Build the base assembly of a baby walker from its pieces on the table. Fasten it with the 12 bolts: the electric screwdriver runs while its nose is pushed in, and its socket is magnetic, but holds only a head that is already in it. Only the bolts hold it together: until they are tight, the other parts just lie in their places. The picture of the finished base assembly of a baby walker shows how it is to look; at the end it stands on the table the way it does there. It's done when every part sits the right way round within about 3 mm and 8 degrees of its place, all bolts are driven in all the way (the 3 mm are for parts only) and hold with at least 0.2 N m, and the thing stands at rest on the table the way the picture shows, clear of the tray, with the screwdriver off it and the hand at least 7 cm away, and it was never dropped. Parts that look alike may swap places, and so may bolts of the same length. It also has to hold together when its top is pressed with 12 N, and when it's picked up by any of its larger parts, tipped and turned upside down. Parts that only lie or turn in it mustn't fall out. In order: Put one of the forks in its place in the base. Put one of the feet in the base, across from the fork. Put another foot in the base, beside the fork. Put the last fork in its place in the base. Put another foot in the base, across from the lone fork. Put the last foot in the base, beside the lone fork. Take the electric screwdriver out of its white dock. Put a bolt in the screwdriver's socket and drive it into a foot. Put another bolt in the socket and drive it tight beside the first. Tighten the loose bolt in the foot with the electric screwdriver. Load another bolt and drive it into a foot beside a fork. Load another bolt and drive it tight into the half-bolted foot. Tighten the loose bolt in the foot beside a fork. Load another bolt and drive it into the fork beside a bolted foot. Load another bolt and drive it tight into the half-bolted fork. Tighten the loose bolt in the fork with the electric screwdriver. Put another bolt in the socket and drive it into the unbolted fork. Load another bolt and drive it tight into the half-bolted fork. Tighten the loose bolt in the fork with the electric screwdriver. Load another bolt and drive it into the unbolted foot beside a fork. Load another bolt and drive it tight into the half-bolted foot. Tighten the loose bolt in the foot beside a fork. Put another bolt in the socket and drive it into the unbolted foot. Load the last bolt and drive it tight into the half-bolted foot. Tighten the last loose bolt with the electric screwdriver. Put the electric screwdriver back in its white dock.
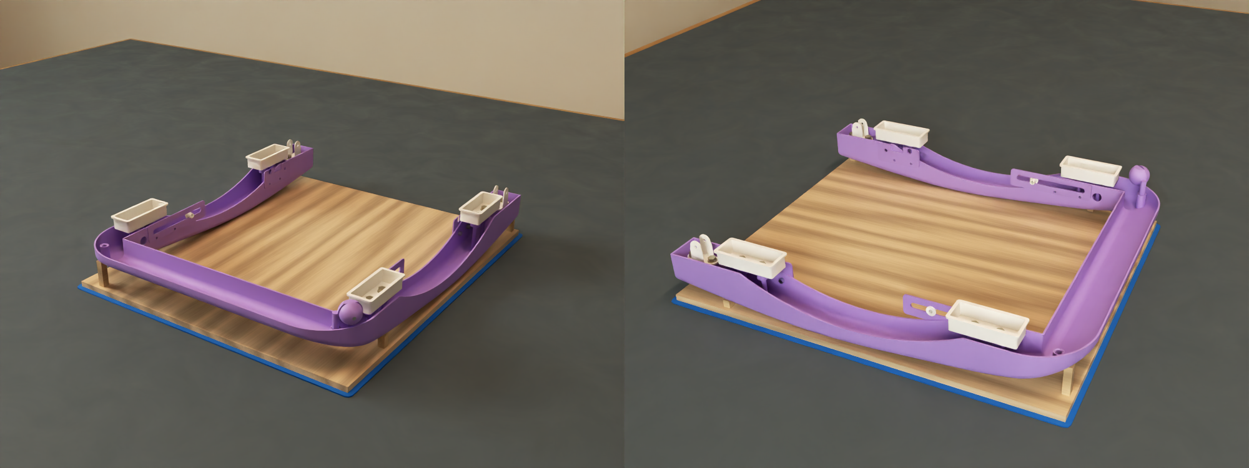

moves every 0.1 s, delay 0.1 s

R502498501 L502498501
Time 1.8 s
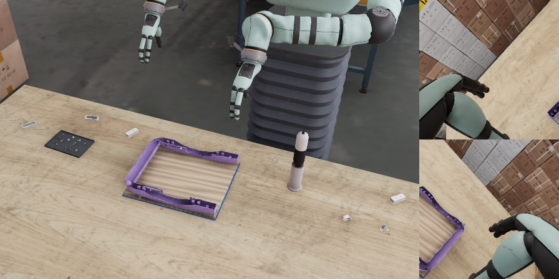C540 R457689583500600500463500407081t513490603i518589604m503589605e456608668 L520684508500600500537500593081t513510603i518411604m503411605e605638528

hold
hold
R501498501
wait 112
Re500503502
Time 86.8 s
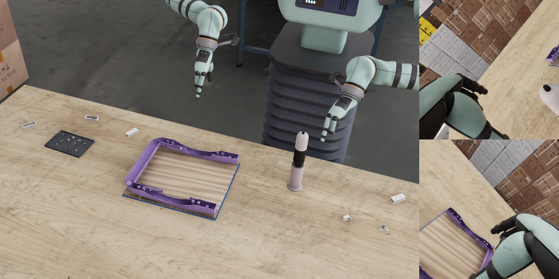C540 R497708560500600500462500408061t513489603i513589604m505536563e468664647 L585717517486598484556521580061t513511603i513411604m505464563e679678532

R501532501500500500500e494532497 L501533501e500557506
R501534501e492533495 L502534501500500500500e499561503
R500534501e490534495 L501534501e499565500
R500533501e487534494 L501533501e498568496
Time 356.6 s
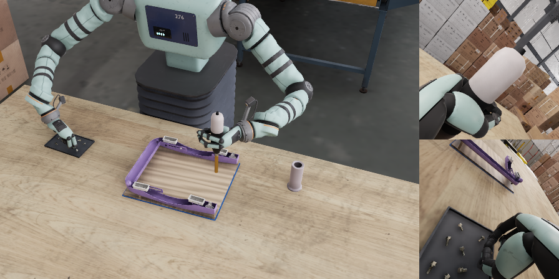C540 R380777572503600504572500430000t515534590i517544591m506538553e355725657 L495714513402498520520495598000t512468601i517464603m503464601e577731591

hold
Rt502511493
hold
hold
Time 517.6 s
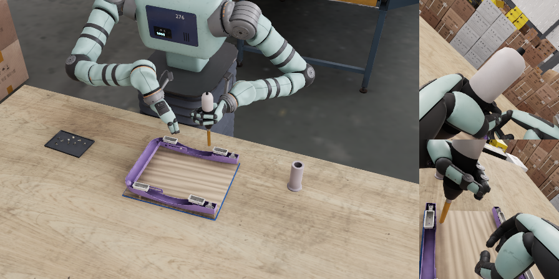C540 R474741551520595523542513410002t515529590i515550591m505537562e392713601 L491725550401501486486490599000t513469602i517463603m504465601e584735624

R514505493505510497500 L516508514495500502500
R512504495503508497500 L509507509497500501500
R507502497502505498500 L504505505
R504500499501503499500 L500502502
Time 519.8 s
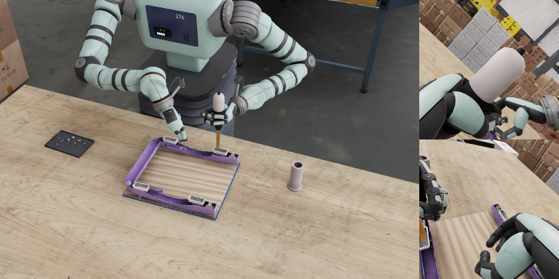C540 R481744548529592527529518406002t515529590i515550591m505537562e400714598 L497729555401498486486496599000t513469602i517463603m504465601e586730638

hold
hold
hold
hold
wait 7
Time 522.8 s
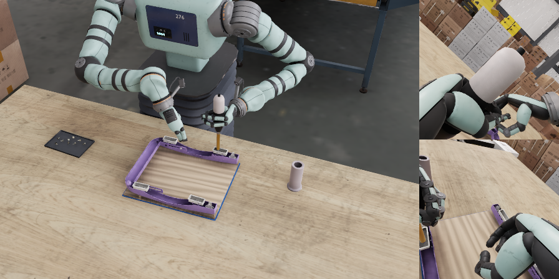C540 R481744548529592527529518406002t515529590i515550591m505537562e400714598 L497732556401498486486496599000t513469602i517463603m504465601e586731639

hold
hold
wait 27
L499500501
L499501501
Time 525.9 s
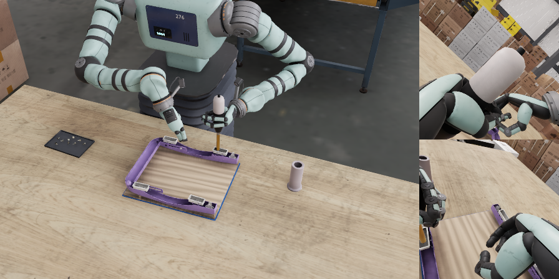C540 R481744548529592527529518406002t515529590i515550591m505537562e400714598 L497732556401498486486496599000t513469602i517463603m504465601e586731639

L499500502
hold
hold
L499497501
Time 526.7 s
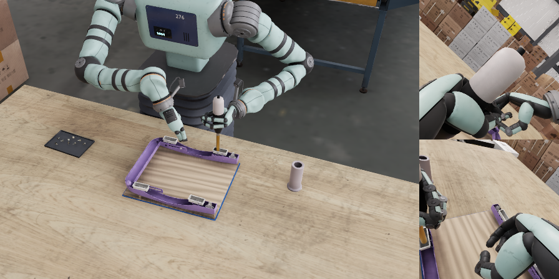C540 R481744548529592527529518406002t515529590i515550591m505537562e400714598 L497733555401498486486496599000t513469602i517463603m504465601e585731639

L499498501
hold
hold
hold
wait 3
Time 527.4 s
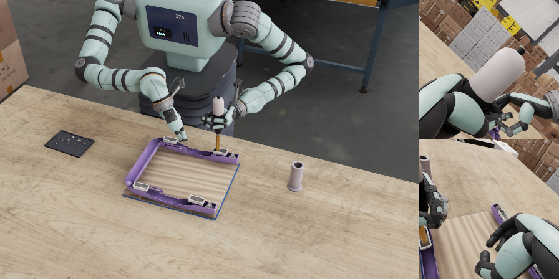C540 R481744548529592527529518406002t515529590i515550591m505537562e400714598 L497733555401498486486496599000t513469602i517463603m504465601e585732639

hold
hold
hold
hold
hold
hold
hold
Lt507483493
hold
hold
hold
hold
Li497522486
hold
hold
Lt506484494
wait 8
Lt505485495
hold
L499499501
L499501501t505484494
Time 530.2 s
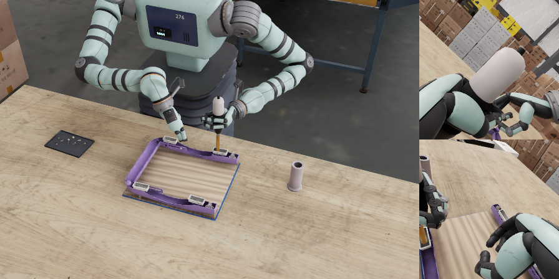C540 R481744548529592527529518406002t515529590i515550591m505537562e400714598 L497733555401498486486496599000t514469602i517462604m504465601e585732639

L499501501i497523485
L500501501
hold
hold
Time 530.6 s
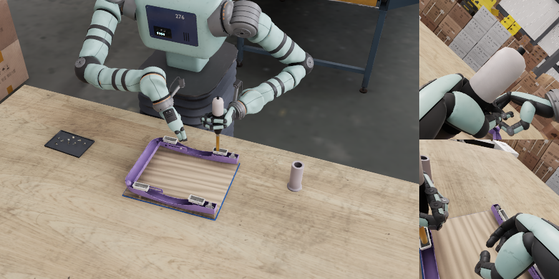C540 R481744548529592527529518406002t515529590i515550591m505537562e400714598 L497734555401499486486497599000t514469602i517462604m504465601e585732639

L500499501
hold
hold
hold
hold
hold
Li497523484
hold
hold
hold
hold
hold
Li497522485
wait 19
L500499502
L500498501
L500498501
L499497501
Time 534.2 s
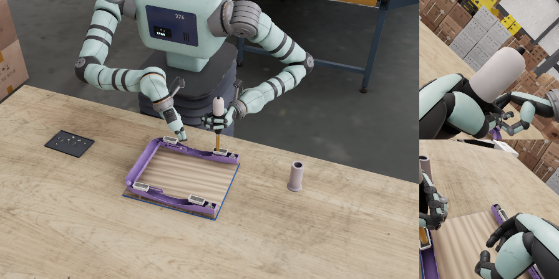C540 R481744548529592527529518406002t515529590i515550591m505537562e400714598 L497733555401499486486496599000t513469602i517463603m504465601e585731639

hold
hold
L500498502
hold
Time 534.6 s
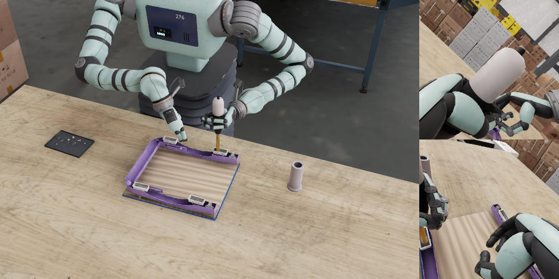C540 R481744548529592527529518406002t515529590i515550591m505537562e400714598 L497733555401498486486496599000t513469602i517463603m504465601e585732639

hold
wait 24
L499498501
L498500499
L497501498
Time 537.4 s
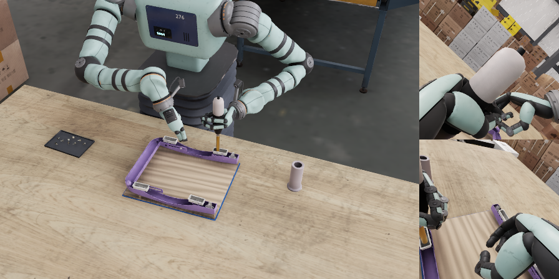C540 R481744548529592527529518406002t515529590i515550591m505537562e400714598 L497733555401498486486496599000t513469602i517463603m504465601e585732639

hold
L500500501t505483494
L501499502
L501499503
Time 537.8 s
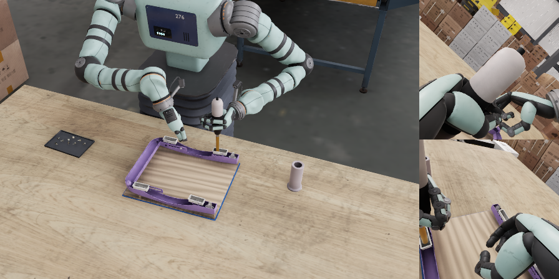C540 R481744548529592527529518406002t515529590i515550591m505537562e400714598 L496734554401499486486496599000t513469602i517463603m504465601e585732638

L501499503
hold
L500499502
hold
hold
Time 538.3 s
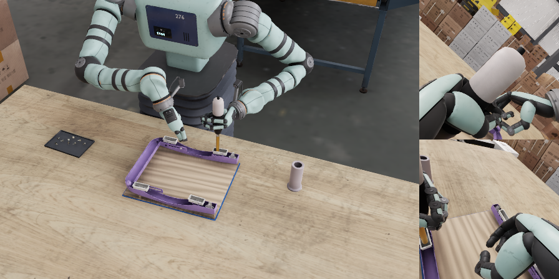C540 R481744548529592527529518406002t515529590i515550591m505537562e400714598 L497734555401499486486497599000t513469602i517464603m504465601e585732639

hold
hold
hold
hold
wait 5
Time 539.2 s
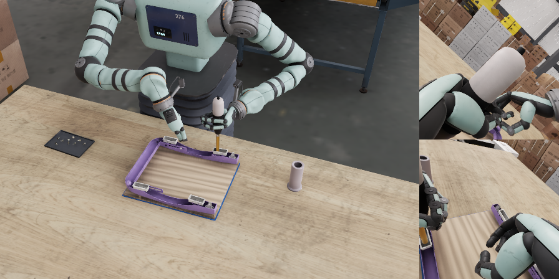C540 R481744548529592527529518406002t515529590i515550591m505537562e400714598 L497734555401499486486497599000t513469602i517464603m504465601e585732639

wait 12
Li497522486
hold
Li497522485
hold
hold
hold
hold
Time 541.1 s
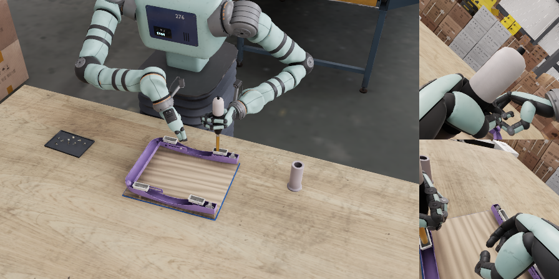C540 R481744548529592527529518406002t515529590i515550591m505537562e400714598 L497734555401499486486497599000t513469602i517464603m504465601e585732639

hold
hold
hold
hold
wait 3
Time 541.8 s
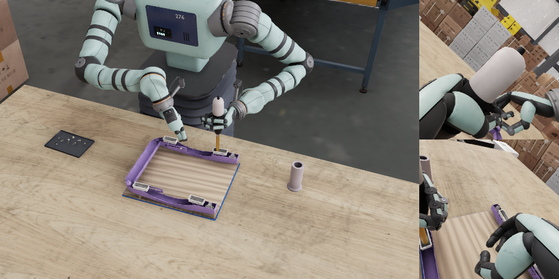C540 R481744548529592527529518406002t515529590i515550591m505537562e400714598 L497734555401499486486497599000t513469602i517464603m504465601e585732639

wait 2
R496499503500499500500
R490500505499498500500
R480501507498496500500 L499500501
R471502510498494501500 L499501501
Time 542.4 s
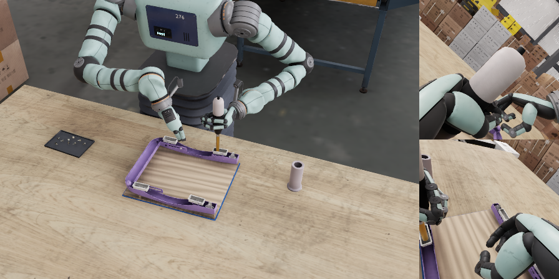C540 R478744549528592526531517406002t515529590i515550591m505537562e396715600 L497734555401499486486497599000t513469602i517464603m504465601e585732639

R462504514497493501500 L500502501500500501500
R456505516497491501500 L500502501
R453506516497490502500 L500502501
R453507514496490502500e466507528 L500502501499500501500
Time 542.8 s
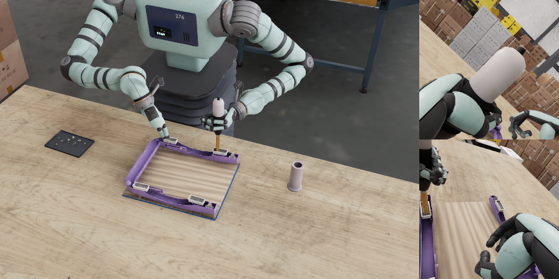C540 R463746554524594525540514409002t515529590i515550591m505537562e384717607 L497734555401499486486496599000t513469602i517464603m504465601e585732639

R453508513496490501500 L500502501
R452509513497490501500 L500502501500499502500
R452511514497490502500
R453512514497490502500
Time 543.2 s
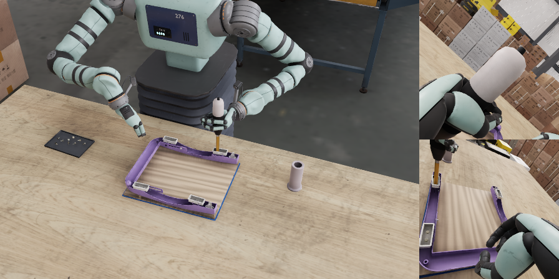C540 R442750560519596522552509415002t515529590i515550591m505537562e369720620 L497735555401498486486497599000t513469602i517464603m504465601e585732639

R453512514497490502500e478502533 L501502500
R453510514496490502500 Lt504483494
R454510514496491502500
R455511514497491502500
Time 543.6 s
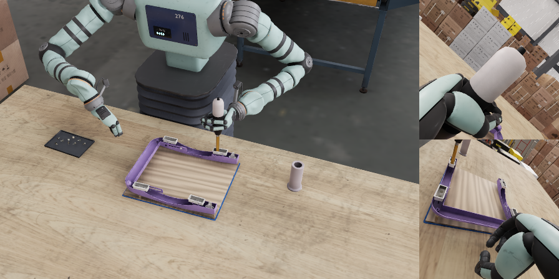C540 R421756566513597518565506424002t515529590i515550591m505537562e359720635 L497735555401499485485497599000t513469602i517464603m504465601e585732639

R455512514497490502500
R454512514496490502500 L501502500
R454512514496491501500
R455513514497491502500e495500521 Li497521486
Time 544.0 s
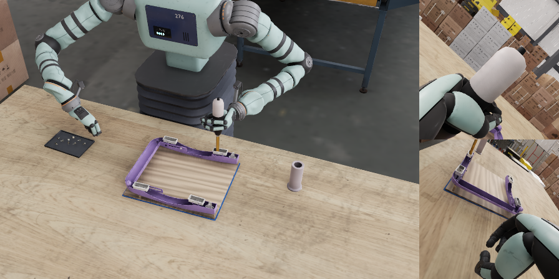C540 R400762572509599514575503434002t515529590i515550591m505537562e353718648 L497735555401498485485497599000t513469602i517464603m504465601e585732639

R456515514497490502500
R457517514497490502500
R459517514496491502500 L501500500500500501500
R462516513496492502500 L501499500
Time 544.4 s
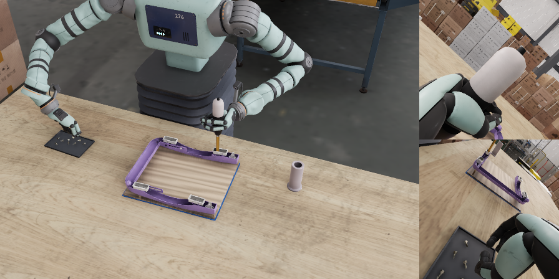C540 R380769578505599510584501445002t515529590i515550591m505537562e351718656 L497735555401498485485497599000t513469602i517464603m504465601e585732639

R470514512498494502500 L501498501500500501500
R478511510499495502500 L501497501
R487507507499497501500
R495503504
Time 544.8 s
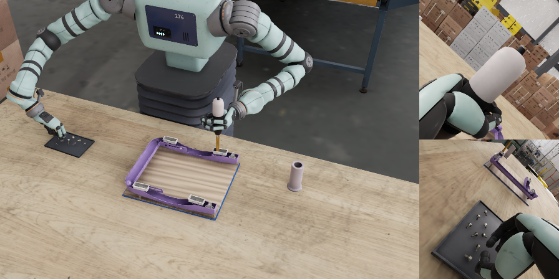C540 R366776583503600506589500454002t515529590i515550591m505537562e351719659 L497735555401499485485497599000t513469602i517464603m504465601e585732639

L501499501
hold
hold
L501499501500500500500t505483494
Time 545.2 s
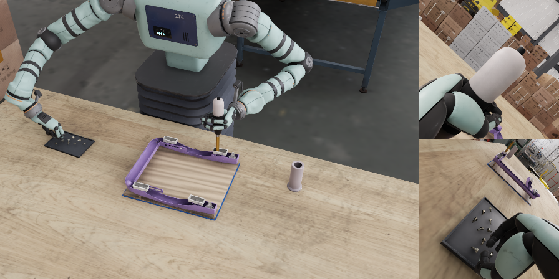C540 R364777584503600506589500455002t515529590i515550591m505537562e352719660 L497734555401499485485497599000t513469602i517464603m504465601e585732639

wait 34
Lt506482494
hold
hold
hold
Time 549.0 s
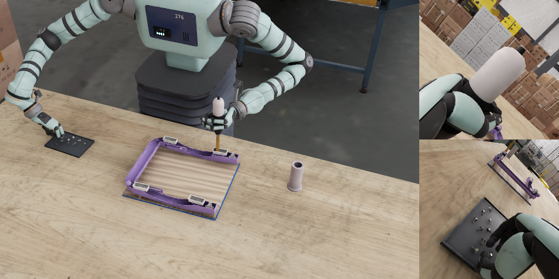C540 R364777584503600506589500455002t515529590i515550591m505537562e352719660 L497734555401499485485497599000t513469602i517463603m504465601e585732639

Lt505482493
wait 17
R501499502
R502500504
R502501506499499501500
R502502508
R503504506499500500500
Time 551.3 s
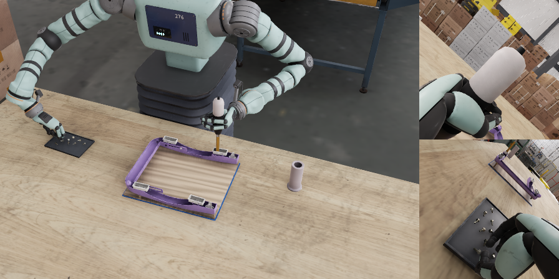C540 R365778585502600505589501455002t515529590i515550591m505537562e352720661 L497734555401499485485497599000t513469602i517463603m504465601e585732639

R503504503
R501503502
R500502501
R501502501
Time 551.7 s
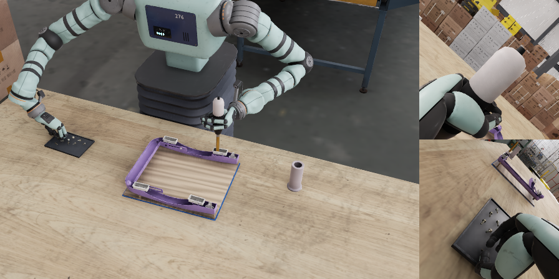C540 R365780587502600504589500455002t515529590i515550591m505537562e352721663 L497734555401499485485497599000t513469602i517463603m504465601e585732639

R501501501
R500501500
R500501500
R500502501
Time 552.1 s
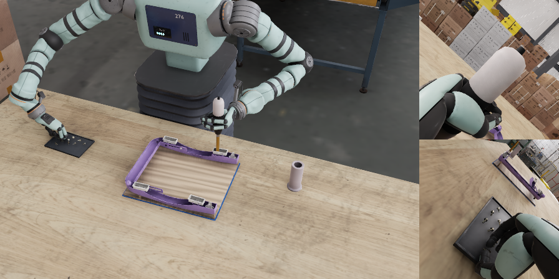C540 R366781587502600504589500455002t515529590i515550591m505537562e352721663 L497734555401499485485497599000t513469602i517463603m504465601e585732639

Rt499499501
hold
hold
Rt499498502
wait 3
Rt499498502
Rt499497502
hold
R500502501
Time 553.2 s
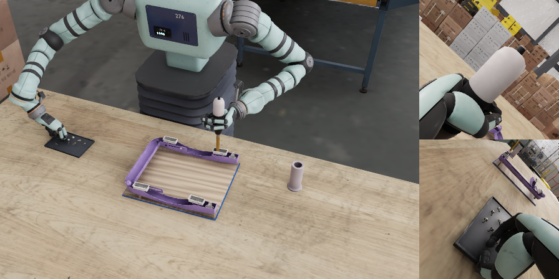C540 R366781587501600504589501455002t515529590i515550591m505537562e352721663 L497734555401499485485497599000t513469602i517463603m504465601e585732639

Rt499503501i500495500
Rt500504501
hold
Rt500503501i501495500
Rt500503501
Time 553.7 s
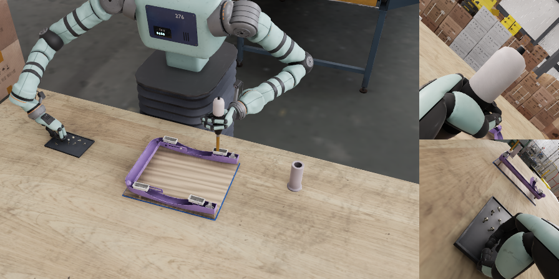C540 R365781587501600504589501455000t515533590i516545592m505536562e352721663 L497734555401499485485497599000t513469602i517463603m504465601e585732639

hold
Rt500501499i500499499
Rt500502498i500498498m500500498
Rm501500497
